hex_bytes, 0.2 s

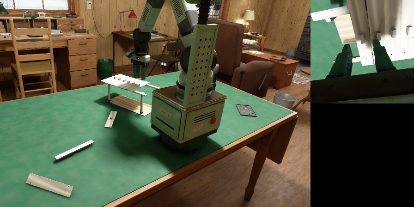R -53 440 1275, -1 100 0, -84 -1 54, 42. Camera 1392, 3 42 90, 100 -8 0

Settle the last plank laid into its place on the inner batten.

8007FF8207F47FB81CC49
